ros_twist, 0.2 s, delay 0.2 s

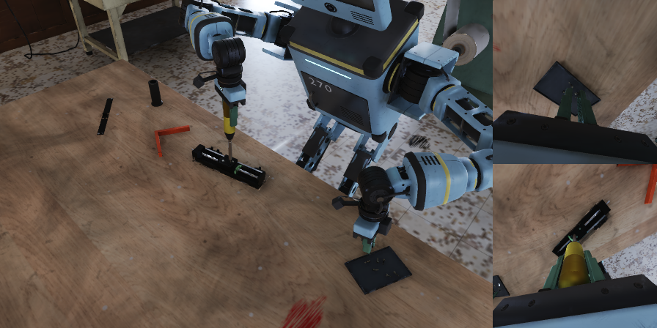R 484 -115 232, 0 0 -100, -34 -94 0, 35. L 463 381 61, -2 17 -99, -99 -12 0, 12. Base. Camera 1092 535 879, -53 -50 -68, -70 72 1

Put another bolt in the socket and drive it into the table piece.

right_twist: {linear: {x: 0.000, y: 0.000, z: 0.000}, angular: {x: 0.00, y: 0.00, z: 0.00}}
right_gripper: {position: 0.025}
left_twist: {linear: {x: -0.025, y: 0.150, z: -0.049}, angular: {x: 0.53, y: 0.04, z: -0.07}}
left_gripper: {position: 0.012}
cmd_vel: {linear: {x: 0.000, y: 0.000}, angular: {z: 0.00}}
